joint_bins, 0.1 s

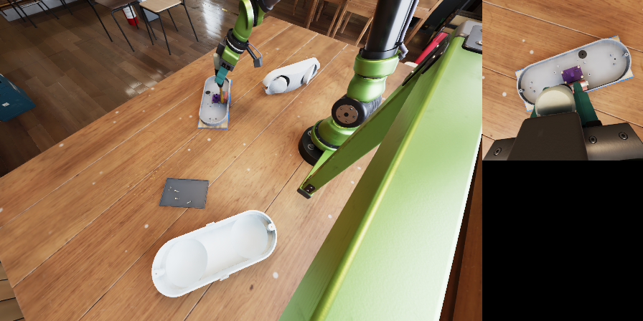R joints 9 13 14 117 13 31 -51, 442 69 147, 41 23 -88, 49 -87 0, 34. Camera 21 451 527, 30 -36 -88, -77 -64 0

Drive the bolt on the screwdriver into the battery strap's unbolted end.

128 128 128 128 128 128 128 1
